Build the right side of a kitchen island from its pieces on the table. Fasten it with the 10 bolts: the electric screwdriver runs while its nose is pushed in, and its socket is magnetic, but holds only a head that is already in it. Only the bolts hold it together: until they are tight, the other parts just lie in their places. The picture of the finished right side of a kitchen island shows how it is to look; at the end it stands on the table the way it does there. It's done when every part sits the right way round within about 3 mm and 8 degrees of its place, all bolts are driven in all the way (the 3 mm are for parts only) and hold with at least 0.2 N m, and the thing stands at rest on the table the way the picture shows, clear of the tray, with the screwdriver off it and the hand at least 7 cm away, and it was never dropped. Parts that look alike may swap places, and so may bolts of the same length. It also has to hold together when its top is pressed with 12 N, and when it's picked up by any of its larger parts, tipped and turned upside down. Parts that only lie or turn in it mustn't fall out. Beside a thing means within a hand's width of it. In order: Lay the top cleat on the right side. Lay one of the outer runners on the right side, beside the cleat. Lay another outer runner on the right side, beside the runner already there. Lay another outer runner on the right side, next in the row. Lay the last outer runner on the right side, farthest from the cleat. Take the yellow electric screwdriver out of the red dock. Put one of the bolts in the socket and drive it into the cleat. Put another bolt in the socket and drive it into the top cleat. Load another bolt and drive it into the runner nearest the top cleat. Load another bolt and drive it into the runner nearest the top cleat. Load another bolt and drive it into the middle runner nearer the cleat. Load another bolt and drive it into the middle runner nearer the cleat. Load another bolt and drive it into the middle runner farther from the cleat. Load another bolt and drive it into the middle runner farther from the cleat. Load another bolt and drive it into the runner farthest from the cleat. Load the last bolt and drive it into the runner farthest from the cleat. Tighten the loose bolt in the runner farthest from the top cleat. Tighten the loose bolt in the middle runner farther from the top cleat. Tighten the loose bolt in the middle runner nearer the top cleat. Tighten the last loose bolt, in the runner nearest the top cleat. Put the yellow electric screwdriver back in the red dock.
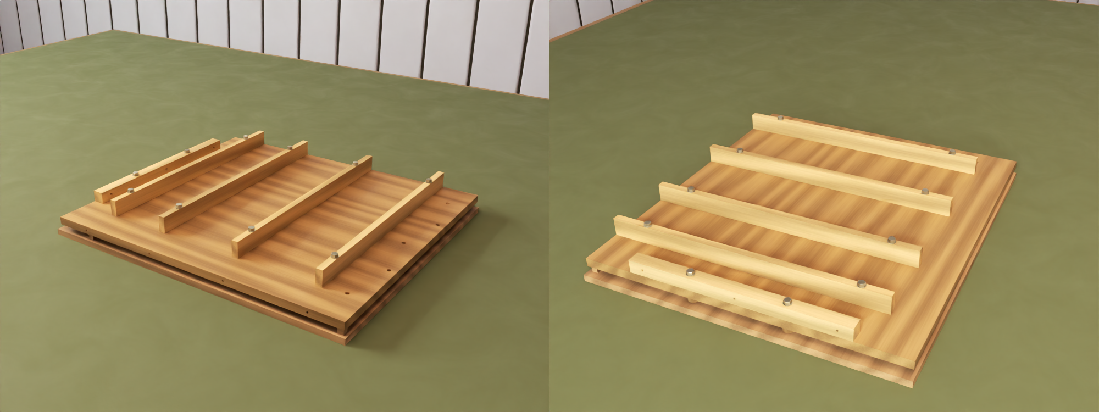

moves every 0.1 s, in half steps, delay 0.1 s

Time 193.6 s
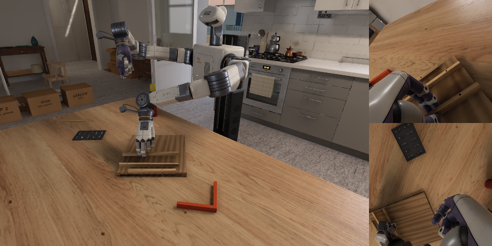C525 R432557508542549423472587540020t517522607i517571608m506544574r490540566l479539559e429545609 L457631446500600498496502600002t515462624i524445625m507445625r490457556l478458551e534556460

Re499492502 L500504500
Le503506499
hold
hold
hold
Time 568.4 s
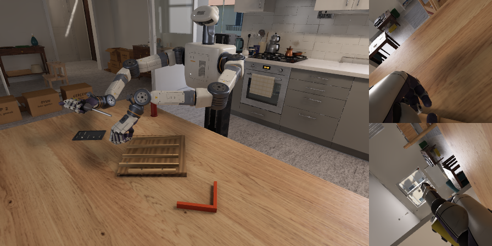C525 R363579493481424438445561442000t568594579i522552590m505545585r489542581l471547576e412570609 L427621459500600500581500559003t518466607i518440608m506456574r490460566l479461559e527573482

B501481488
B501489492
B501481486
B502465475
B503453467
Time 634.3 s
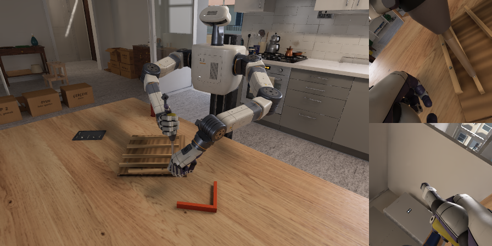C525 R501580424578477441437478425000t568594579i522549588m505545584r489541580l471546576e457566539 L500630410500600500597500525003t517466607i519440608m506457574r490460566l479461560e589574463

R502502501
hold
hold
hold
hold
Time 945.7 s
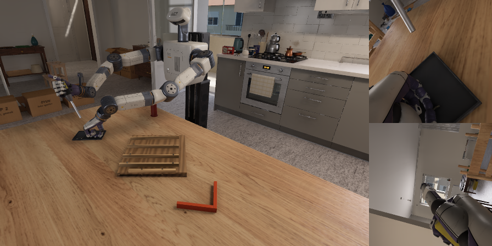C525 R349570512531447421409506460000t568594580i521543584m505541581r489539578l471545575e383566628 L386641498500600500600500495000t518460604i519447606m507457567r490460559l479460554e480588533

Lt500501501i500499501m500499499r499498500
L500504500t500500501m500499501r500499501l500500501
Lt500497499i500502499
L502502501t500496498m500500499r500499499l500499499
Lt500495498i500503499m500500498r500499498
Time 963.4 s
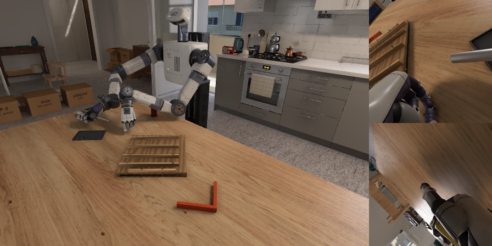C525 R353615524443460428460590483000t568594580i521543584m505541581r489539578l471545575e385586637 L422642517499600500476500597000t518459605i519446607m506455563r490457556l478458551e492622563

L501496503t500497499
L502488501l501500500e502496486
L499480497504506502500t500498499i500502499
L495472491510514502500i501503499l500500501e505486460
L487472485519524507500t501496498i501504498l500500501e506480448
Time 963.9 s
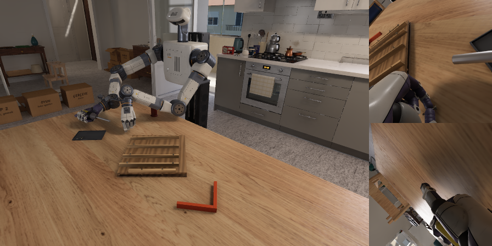C525 R353616524443460428460590483000t568594580i521543584m505541581r489539578l471545575e385586637 L422640517499600501479499598000t518459605i519446607m506455565r490458558l479459552e492621560

L481470478527534508500l500501500
L480472476533540511500t501495498i501505498m500500499r500500499l500500499e501476454
L478470477536544512500e502470448
L476468476536544512500r500499498l500499499e505460432
Re496492498 L475466473536544512500i500505497m500500499e506450426
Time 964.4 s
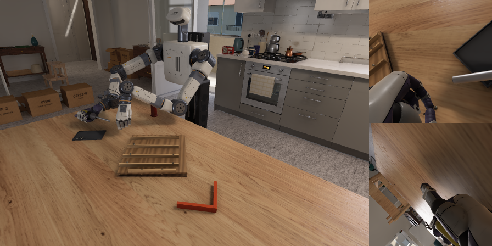C525 R353615524443460428460590483000t568594580i521543584m505541581r489539578l471545575e385586637 L417633513496596526509474596000t518459606i520447607m506455564r490458557l478459552e493614546

L476468476534544511500e504444429
L473470481532540512500e503442437
L473478492524530509500e497450454
L471486500515518505500e492460470
L475494506
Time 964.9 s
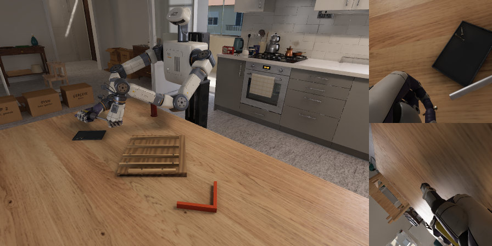C525 R353616524443460428460590483000t568594580i521543584m505541581r489539578l471545575e385585636 L411626510501587550540454579000t518459606i519447607m506455563r490457556l478458551e492602533

L484498506e496484489
L491500505
L495498502e504490491
L495500502
hold
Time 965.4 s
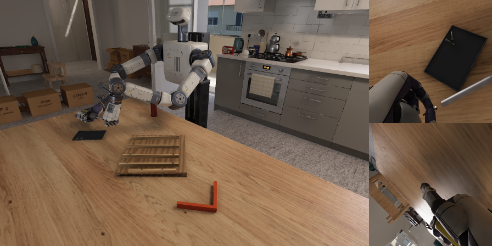C525 R353615524443460428460590483000t568594580i521543584m505541581r489539578l471545575e385585636 L407625511501586551542453578000t518459606i519447607m506455563r490457556l478458551e492599531

hold
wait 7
Lt501493496
L499498502t502489493i502509494
L497496503t502488492i502511493e502492492
L493494506t502487492
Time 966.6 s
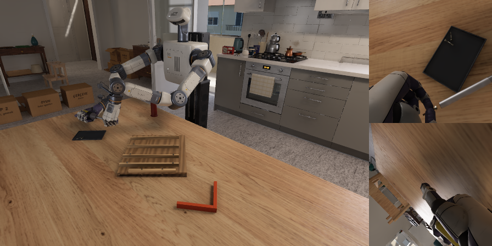C525 R353616524443460428460590483000t568594580i521543584m505541581r489539578l471545575e385585636 L407625511501586551542453578000t518459606i519447607m506455563r490457556l478458551e491598531

L494496504e503486488
L493498506
L494498504i501512492e502488490
L490500507
L488500508e497488492
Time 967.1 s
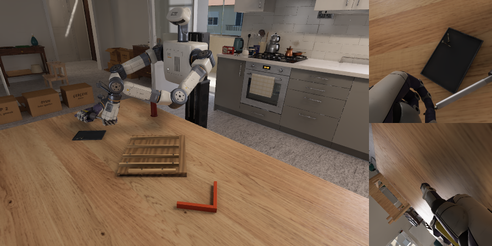C525 R353616525443460428459590483000t568594580i521543584m505541581r489539578l471545576e385585637 L405625512501586551541453578000t518458606i520447608m506455563r490457556l478458551e492596529

L486502511
L486500511
R506498496500500496500 L487500514t504488492
L488498512
L490498511
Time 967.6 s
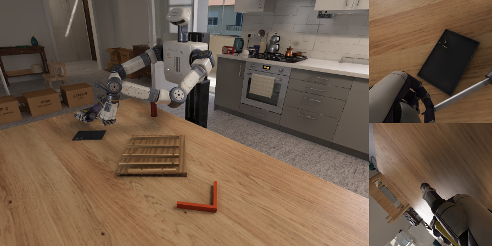C525 R352616525444461427460590483000t568594580i521543584m505541581r489539578l471545575e384585637 L403625514501586551541453578000t517458606i520446608m506455563r490457556l478458551e490595529

R508496497
hold
hold
hold
hold
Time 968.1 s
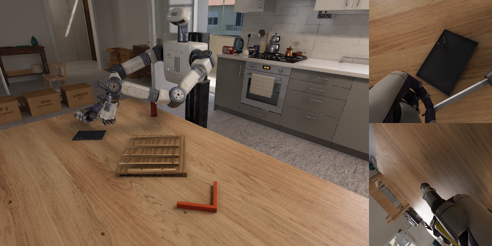C525 R352616525444461427459590483000t568594580i521543584m505541581r489539578l471545575e384585638 L403625514501586551541453578000t518459606i520446608m506455563r490457556l478458551e490594529

hold
hold
hold
Li502511493
hold
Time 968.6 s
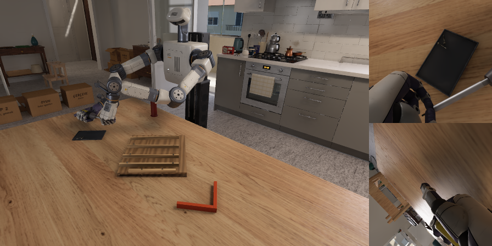C525 R352616525444461427459590483000t568594580i521543584m505541581r489539578l471545575e384585638 L403625514501586551541453578000t518459606i519447607m506455563r490457556l478458551e490594529

L497498503t504489493i502510494
L502498501t504490494i502508495
L505498498t503491495
L508498497t503492495i501506496
L506496496t500496498i499503498
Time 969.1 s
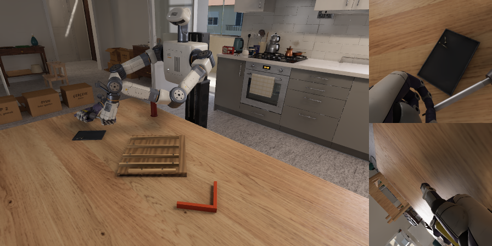C525 R353615525444461427459590483000t568594580i521543584m505541581r489539578l471545575e384585637 L404625513501586551541453578000t519459606i521447607m506455563r490457556l478458551e491595529

L503496497t499500500i499500500e509494491
Ri500498496 L504498495t500503500i500498500
L504498495t500505500i500495500
L506492492t500509501i499493500m500501504r500501502l500501501
R500498500 L505484489t500506500m500500506r500502506l501502505
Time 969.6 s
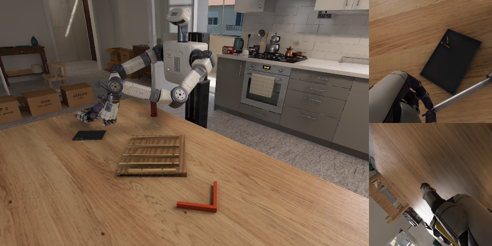C525 R353616524443461428460590483000t568594580i521543583m505541581r489539578l471545575e384585637 L405624512501586551542453578000t518463606i519442607m506455564r490457556l478458551e492594527

L505482489m500500506r500501504l500501503
Lt500501500m500500506r500502506l501501505
Lm500501505r500501505l501501504
Lm500501504r500502503
Lm500500502r500500502l500500502
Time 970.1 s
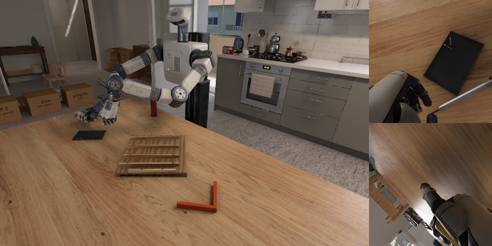C525 R353616524443461428460590483000t568594580i521543583m505541581r489539578l471545575e384585637 L406622510501586551542453578004t518467606i518439608m506457573r490460565l479461559e492593526

Ll500500501
Lr500500501
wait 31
R507494499501498503500 L501494498
R524482496502494514500 L505484489499502502500
R545464492504490529500 L513478482495504502500
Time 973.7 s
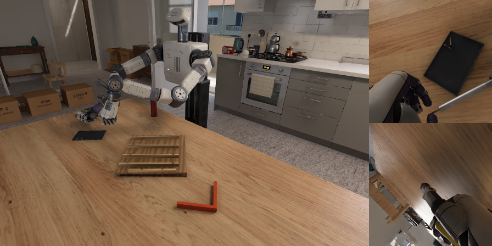C525 R354615524444460427459590483000t568594580i521543583m505541581r489539578l471545575e384585637 L406621510501586551542453578005t518467606i518439608m507456574r490460566l479461559e493592526

R566448486507486543500 L531482481487512505500
R578436483509484553500 L548492487478518505500
R585432482509482557500 L564504490471524506500
R586430480509482557500m500500494 L570510493470526508500
R585430478509480557500 L571514495468526507500
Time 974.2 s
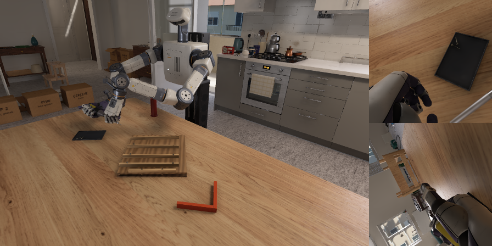C525 R372601521472448419430568480000t568594580i521543583m505541581r489539578l471545575e384581634 L415620506503593536553468578005t518467606i518439608m507456574r490460566l479461559e506597521

R585430478508480559500 L572516496468526507500t500499500i500501500
R583430479506480558500e497454479 L572516496470526508500
R584430480507482556500 L571514495471526506500e601510487
R584426480509482557500 L563512496473524505500
R584426480511482558500 L553510496478520505500
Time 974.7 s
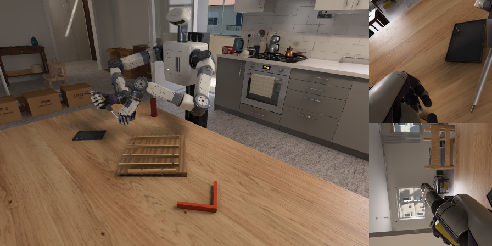C525 R394585515511450414409530471000t567594580i521543583m505540580r489539578l471545575e383570629 L432623504502599510571491570003t518466606i518440608m507456574r490460566l479461559e529601518

R584428481508480559500 L538508498485514504500
R584428481509480557500i500498496 L525506498489510504500
R584430480509480557500 L513504501
R575434480508484550500
R561446482506486540500i500498495e510432483
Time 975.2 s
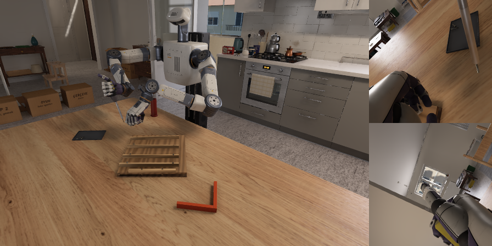C525 R415569511544469416410488457000t567594580i521543583m505540580r489539578l471545575e384554625 L439625503500600500577500563003t518466606i518440608m507456574r490460566l479461559e538601518

R541462488505490527500 Le498498499
R520480496
hold
R497496501501500503500
hold
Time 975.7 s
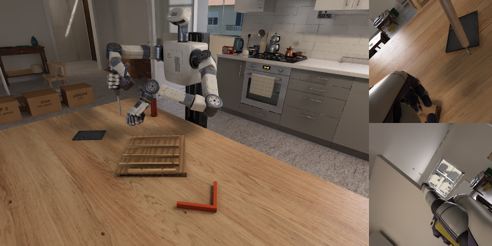C525 R422563509553479418416476452000t567594580i521542583m505540580r489539578l471545575e385548624 L439625503500600500577500563003t518466606i518440608m507456574r490460566l479461559e538601518

R500498500
hold
B500507509
B500520525
B500535543
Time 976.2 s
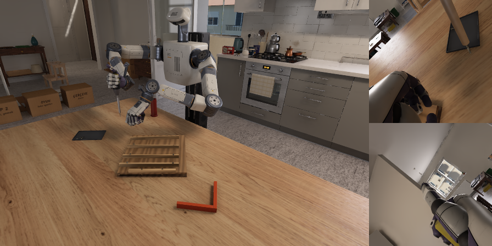C525 R424563507554479419417475451000t567594580i521542583m505540580r489539578l471545575e387548619 L442625502500600499576500565003t518466606i518440608m507456574r490460566l479461559e544601517

B501543552
B503542550
B503531538
B502515520
B502510515
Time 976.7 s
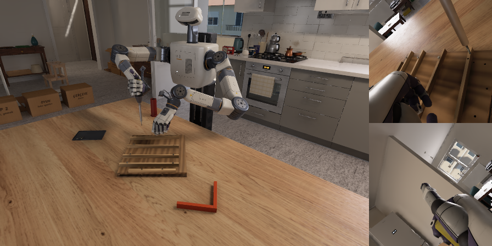C525 R462564481567480428426475438000t567594580i521542583m505540580r489539578l471545575e404548588 L479625478499600500565500576003t518466606i518440608m507456574r490460566l479461559e574601511

B503519526
B506533544
B509540553
B509539551
B508528537
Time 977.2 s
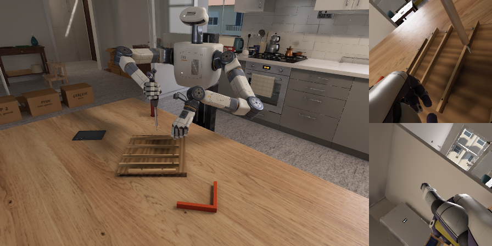C525 R490564464575480437434475429000t567594580i521542583m505540580r489539578l471545575e422548561 L508625464500600500555500583003t518466606i518440608m507456574r490460566l479461559e600601508

B505513518
hold
hold
hold
hold
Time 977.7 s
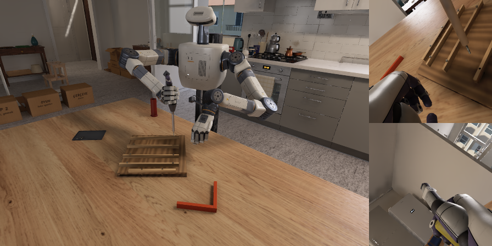C525 R499563460578479441437475426000t567594580i521542583m505540580r489539578l471545575e425548555 L518625460500600500551500586003t518466606i518440608m507456574r490460566l479461559e606601508

hold
hold
hold
hold
hold
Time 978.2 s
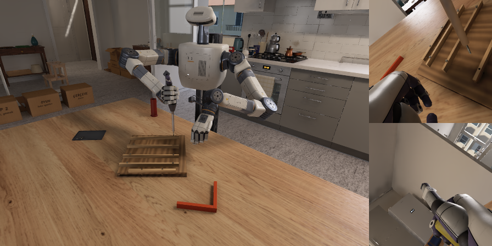C525 R500563460578479441438475426000t567594580i521542583m505540580r489539578l471545575e425548555 L518625460500600500551500586003t518466606i518440608m507456574r490460566l479461559e606601508

hold
hold
hold
R501502503 L500502500
R501520503 L497512501
R502536505 L495524502
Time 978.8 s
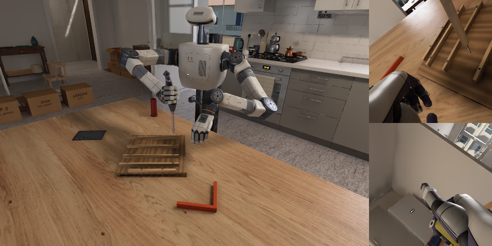C525 R500564460578480441438475426000t567594580i521542583m505540580r489539578l471545575e426549555 L518625460500600500551500586003t518466606i518440608m507456574r490460566l479461559e606601508

R502542505 L495528502
R501532503 L497522501
R502522501 L500512500
R500510500
R502508501
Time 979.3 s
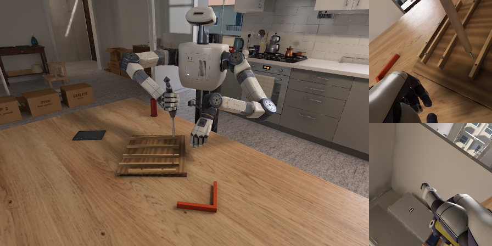C525 R500572460578479441437475426000t567594580i521542583m505540580r489539578l471545575e426554554 L517630460500600500551500586003t518466606i518440608m507456574r490460566l479461559e606603509

R499506502
R500506500
R500504500
R500502500
hold
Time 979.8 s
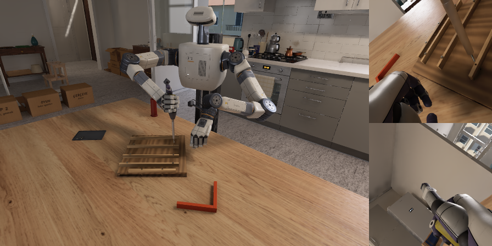C525 R500573460578480441438475426000t567594580i521542583m505540580r489539578l471545575e426555554 L517630460500600500551500586003t518466606i518440608m507456574r490460566l479461559e606603509

hold
hold
hold
hold
hold
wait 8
